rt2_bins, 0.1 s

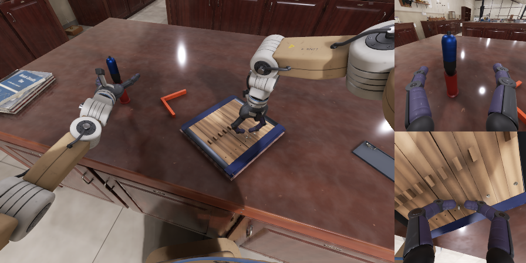R 494 -252 38, 0 0 -100, 2 -100 0, 14, tips 0 -16 130, 0 15 130. L 736 212 157, 98 -6 -16, -5 -100 4, 126, tips 0 75 146, 0 -74 147. Base. Head -8 50. Camera 104 -11 549, 63 -9 -77, -14 -99 0

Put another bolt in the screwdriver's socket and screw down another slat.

0 123 129 128 128 128 119 228 128 128 128 128 128 128 128 128 128 128 128 128 0 128 128 128 128 128 128 128 128 128 128 128
